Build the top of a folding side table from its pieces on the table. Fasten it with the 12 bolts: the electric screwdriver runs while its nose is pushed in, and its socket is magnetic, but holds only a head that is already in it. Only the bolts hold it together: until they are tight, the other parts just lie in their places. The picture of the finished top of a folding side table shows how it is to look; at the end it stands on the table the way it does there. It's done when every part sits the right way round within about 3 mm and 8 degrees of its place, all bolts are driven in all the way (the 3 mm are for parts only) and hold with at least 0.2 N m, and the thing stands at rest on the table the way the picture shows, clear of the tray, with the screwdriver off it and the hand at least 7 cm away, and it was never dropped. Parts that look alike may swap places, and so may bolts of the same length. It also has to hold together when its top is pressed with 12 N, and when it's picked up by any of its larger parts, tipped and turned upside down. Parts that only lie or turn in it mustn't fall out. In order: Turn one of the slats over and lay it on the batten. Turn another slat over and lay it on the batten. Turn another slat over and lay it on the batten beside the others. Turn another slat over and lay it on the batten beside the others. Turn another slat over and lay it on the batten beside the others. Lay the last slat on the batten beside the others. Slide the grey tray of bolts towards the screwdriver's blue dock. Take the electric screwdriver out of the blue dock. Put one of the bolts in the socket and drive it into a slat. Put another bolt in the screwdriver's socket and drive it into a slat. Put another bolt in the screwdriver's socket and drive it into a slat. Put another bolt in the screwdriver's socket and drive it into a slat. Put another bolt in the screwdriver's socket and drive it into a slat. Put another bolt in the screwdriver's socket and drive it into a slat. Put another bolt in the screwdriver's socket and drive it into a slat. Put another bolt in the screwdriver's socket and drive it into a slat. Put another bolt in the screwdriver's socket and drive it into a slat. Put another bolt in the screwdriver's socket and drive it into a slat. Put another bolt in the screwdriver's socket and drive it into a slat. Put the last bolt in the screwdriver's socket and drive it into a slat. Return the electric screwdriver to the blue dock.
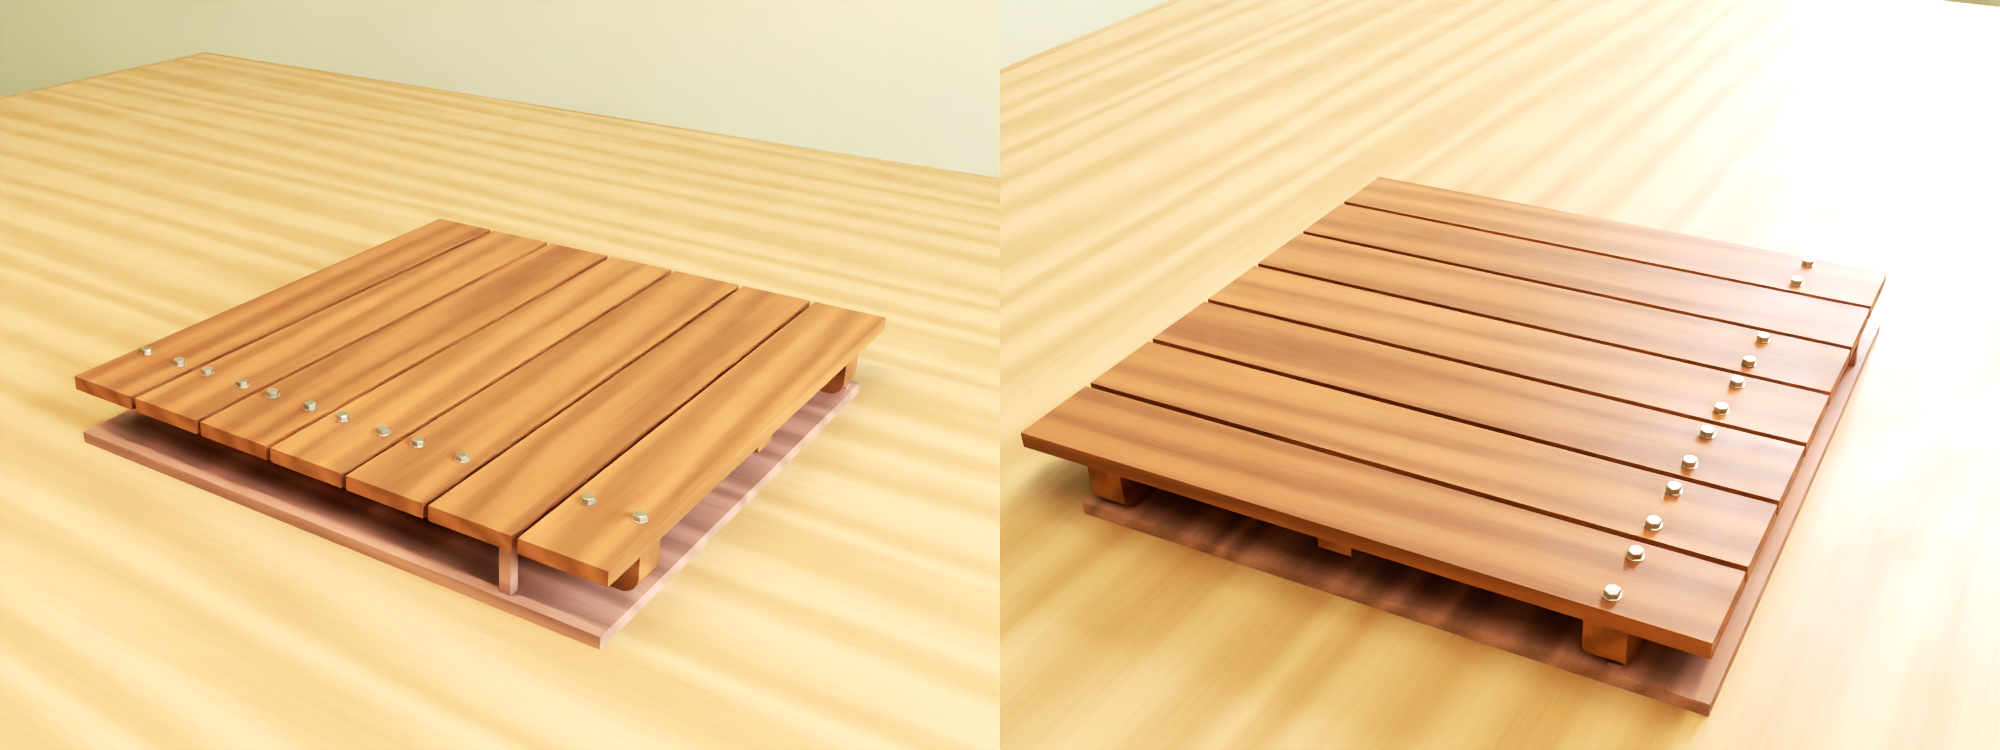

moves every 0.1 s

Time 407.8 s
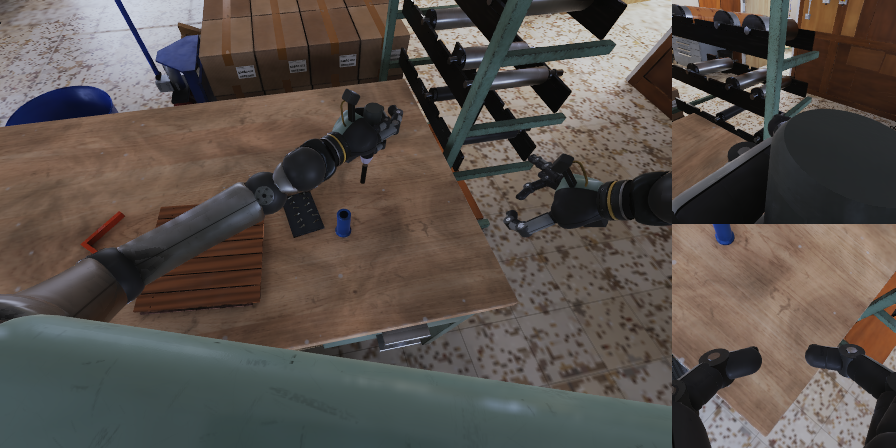C559 R588626337455576547557483581030t500475629i523603629m500523630r477602629e646555233 L530605380575500566566498425000t500497637i523531554m500517580r477534549e409619296

Lm500495442
Lm500491441
Lm500491442
Lm500493441
Lt500484492m500494442
Lm500490441
Lm500491442
L499498499m500493440
Lm500494441
Lm500493443
Lt500484493m500494440
Lm500492443
Lm500492442
Lt500484492m500490441
Lm500490442
Lm500495442
Lm500491441
Lm500491442
Lm500493441
Lm500494442
Lm500490441
Lm500490442
Lm500495442
Lm500491441
Lm500491442
Lt500485492m500492443
Lm500491441
Lm500492443
Lt500485493m500493440
Lm500493441
Lm500492443
Lm500494440
Lt500485494m500492443
Lm500491441
Lt500485493m500492443
Lt500485493m500493440
Lm500493441
Lm500492443
Lm500494440
Lm500492443
Lm500491441
Lm500492443 B500502507
Lm500493440 B499507522
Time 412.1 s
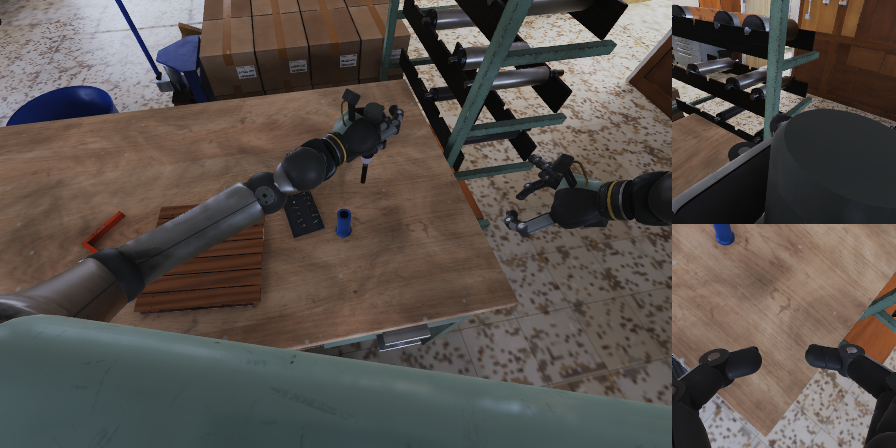C559 R588626337455576547557483580030t500475629i523603629m500523630r477602629e645555233 L530605381575500566566498425000t500499638i523531554m500517579r477534549e409619297

Lt500484492m500493441 B498512539
Lm500492443 B497516553
Lm500494441 B496518561
Lm500492443 B496519565
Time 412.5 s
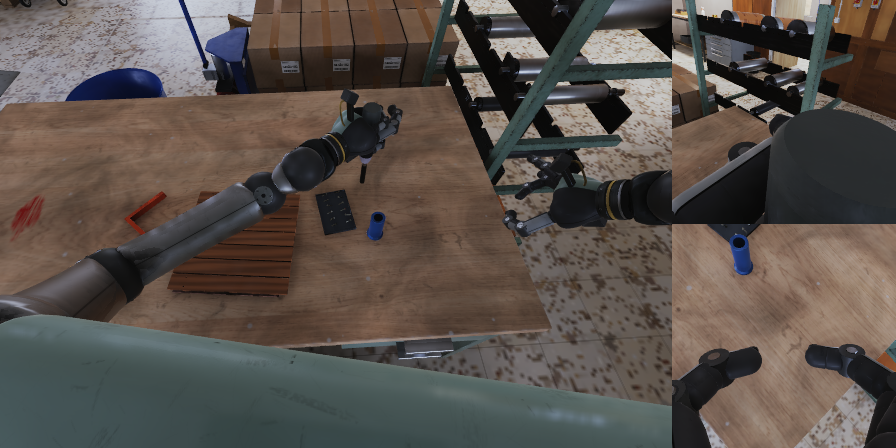C559 R587626337455576547557483581030t500475629i523603629m500523630r477602629e644555237 L529605381575500567567498425000t500499638i523531554m500517579r477534549e405619294

Lm500491441 B496518561
Lm500492443 B497515550
Lm500493440 B498511537
Lm500493441 B499505520
